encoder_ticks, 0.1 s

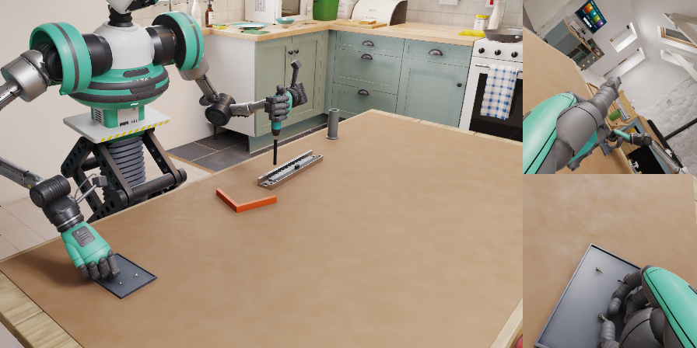R joints 6 66 -13 99 67 -48 19, 473 -383 2, -11 22 -97, 99 -3 -12, 2, tips 18 35 107, 19 60 109, 7 45 63, -11 43 56, -22 42 51. L joints 8 28 17 106 118 -83 24, 408 201 268, -38 -92 4, -92 38 -1, 0, tips 65 -96 79, 21 -46 81, 5 -43 81, -11 -36 77, -29 -50 77. Torso joints 238. Base. Camera 1334 -843 658, -60 69 -41, 75 66 1
2115,2804,1896,3170,2810,1506,2259,2,18,35,107,19,60,109,7,45,63,-11,43,56,-22,42,51,2138,2364,2246,3260,3389,1105,2321,0,65,-96,79,21,-46,81,5,-43,81,-11,-36,77,-29,-50,77,238,0,0,2048

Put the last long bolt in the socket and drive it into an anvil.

2113,2818,1907,3184,2819,1494,2268,2,18,35,107,18,61,109,7,44,66,-11,41,58,-22,41,53,2138,2366,2247,3262,3388,1105,2321,0,64,-96,80,22,-46,78,5,-44,77,-11,-38,73,-29,-50,77,238,0,0,2048
